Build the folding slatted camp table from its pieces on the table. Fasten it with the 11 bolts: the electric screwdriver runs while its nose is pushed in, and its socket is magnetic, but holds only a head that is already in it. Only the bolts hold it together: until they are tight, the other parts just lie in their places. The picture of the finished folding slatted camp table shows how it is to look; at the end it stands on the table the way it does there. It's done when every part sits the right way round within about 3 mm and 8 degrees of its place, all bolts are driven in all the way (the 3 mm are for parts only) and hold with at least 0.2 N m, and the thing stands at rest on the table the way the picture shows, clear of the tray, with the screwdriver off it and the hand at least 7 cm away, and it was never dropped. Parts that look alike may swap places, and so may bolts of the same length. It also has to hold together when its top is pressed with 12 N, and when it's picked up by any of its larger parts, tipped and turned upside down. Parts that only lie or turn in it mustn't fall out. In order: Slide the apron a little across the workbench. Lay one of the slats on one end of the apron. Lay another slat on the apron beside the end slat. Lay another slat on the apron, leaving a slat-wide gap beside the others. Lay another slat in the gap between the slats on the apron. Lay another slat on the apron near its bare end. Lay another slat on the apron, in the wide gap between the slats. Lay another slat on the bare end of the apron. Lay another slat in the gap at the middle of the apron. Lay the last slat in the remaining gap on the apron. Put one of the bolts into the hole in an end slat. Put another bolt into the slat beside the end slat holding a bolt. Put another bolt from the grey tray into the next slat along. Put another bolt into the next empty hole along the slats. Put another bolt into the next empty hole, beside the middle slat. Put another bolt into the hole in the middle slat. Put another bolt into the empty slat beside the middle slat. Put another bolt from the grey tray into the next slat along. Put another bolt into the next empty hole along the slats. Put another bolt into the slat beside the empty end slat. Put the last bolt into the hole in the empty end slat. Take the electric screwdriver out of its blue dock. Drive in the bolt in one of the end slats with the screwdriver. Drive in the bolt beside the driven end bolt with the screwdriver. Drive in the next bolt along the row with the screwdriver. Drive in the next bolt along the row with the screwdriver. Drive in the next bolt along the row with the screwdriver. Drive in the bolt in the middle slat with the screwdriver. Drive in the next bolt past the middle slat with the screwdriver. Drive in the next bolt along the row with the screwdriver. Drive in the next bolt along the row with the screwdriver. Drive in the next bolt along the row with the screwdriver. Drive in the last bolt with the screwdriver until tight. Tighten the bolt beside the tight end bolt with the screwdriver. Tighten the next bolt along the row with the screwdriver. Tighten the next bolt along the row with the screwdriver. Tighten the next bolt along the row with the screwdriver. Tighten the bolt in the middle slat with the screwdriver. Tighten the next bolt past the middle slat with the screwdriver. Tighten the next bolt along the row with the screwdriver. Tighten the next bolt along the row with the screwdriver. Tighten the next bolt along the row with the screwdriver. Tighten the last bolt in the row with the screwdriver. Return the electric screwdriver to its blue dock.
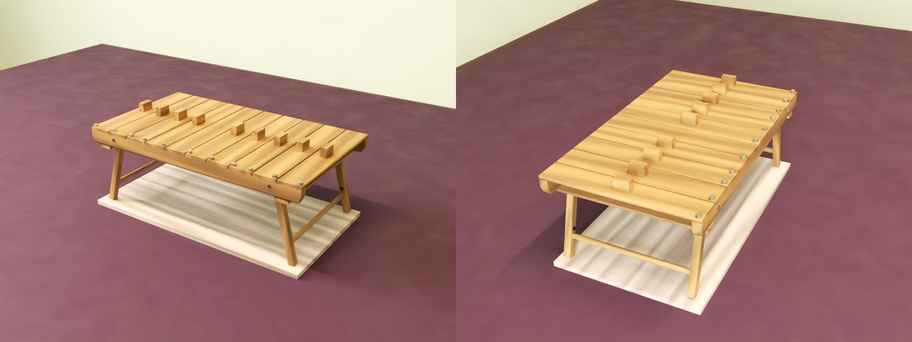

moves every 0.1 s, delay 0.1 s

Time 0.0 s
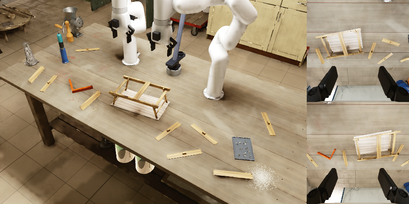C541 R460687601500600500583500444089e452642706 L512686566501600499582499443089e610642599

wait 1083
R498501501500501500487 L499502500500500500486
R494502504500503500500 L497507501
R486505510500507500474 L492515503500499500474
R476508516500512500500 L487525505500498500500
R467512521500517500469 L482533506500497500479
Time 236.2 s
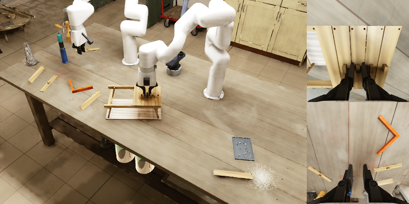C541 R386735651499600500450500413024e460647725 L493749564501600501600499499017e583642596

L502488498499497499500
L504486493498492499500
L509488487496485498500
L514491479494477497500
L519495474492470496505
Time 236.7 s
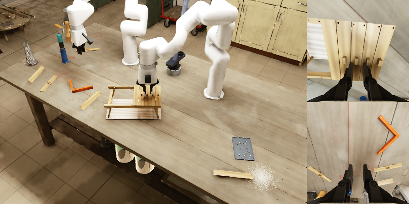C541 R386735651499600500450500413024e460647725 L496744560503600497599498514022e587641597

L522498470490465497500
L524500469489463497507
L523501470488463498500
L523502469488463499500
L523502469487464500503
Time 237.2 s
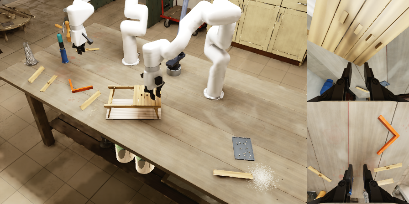C541 R386735651499600500450500413024e460647725 L507743545514598484571502570029e588641597

L524502467486464501505
L524502468486463502500
L525502468486463503503
L524502468485464503500
L523502469484465504500
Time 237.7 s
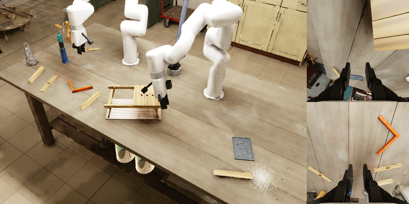C541 R386735651499600500450500413024e460647725 L520744528525593473514524596037e587641595

L524504468484465504503
L525504468484465505506
L524504469484466505500
L525504467483465506500
L525506467482465506500
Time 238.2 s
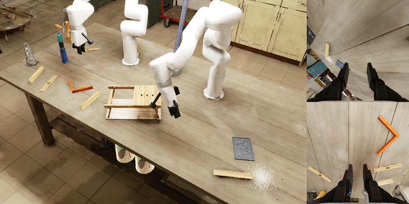C541 R386735651499600500450500413024e460647725 L532746512537587467455548576043e584643590

L525506467482466505503
L524507467483467505500
L525508465481466506500
L527509465481466505500
L524509466481467505500
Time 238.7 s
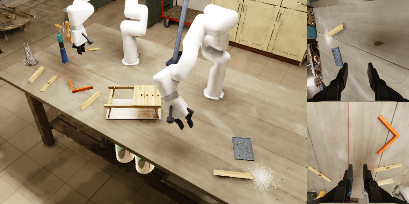C541 R386735651499600500450500413024e460647725 L546749494549580466420557518046e576646582

L526509466480467504500
L527511466480468503500
L526512466479468503500
L526511465479469502500
L528512464478468501500
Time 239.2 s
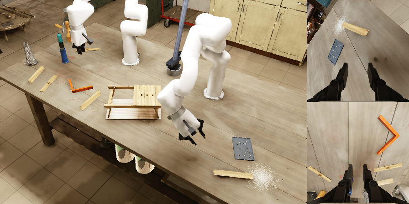C541 R386735651499600500450500413024e460647725 L559754476563573472426546451046e566655570

L528513464477469500500
L530515463476469499500
L529515463476470498500
L525515467479474497500
L521515472481478497500
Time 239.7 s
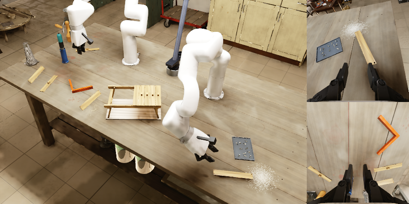C541 R386735651499600500450500413024e460647725 L574761458577562483466516407046e556674555

L515516481487485498500
L508514488491492499500
L504512494496497499500
L502509498
L501505500
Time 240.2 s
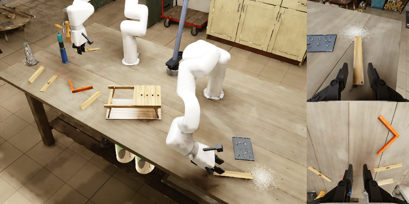C541 R386735651499600500450500413024e460647725 L580768451581557489486500401046e554684549

hold
L500501501500500500500
L499500500
hold
hold
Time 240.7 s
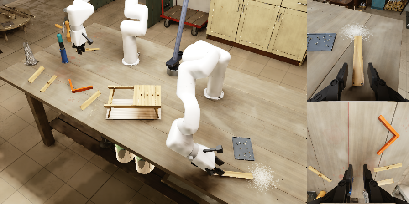C541 R386735651499600500450500413024e460647725 L580769451581557488486500401046e554684549

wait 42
L500501500
L500503500
L500506500500500500496
L500509500
L500511500
L500512500
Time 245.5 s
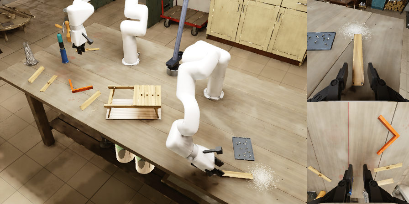C541 R386735651499600500450500413024e460647725 L580772451581557488486500401042e554686548

L500510500
L501507500
L500503500
L500502500
hold
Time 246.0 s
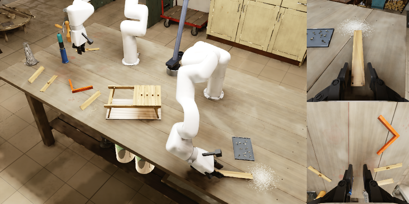C541 R386735651499600500450500413024e460647725 L580776451581557488486500401042e554688547

L500502500
L500501500500500500460
L500501500500500500460
L500500500500500500460
L500500500500500500462
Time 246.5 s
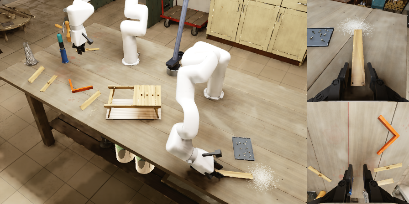C541 R386735651499600500450500413024e460647725 L580776451581557488486500401034e554689547

hold
hold
hold
hold
hold
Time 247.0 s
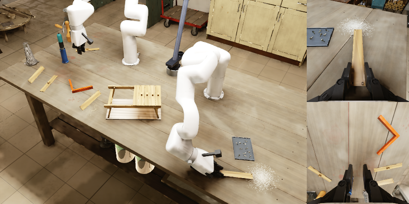C541 R386735651499600500450500413024e460647725 L580776451581557488486500401029e554689547

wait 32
L500498500
L500495500
L499489501500500501500
L498483502
L494475507502499504500
L489470514503499507500
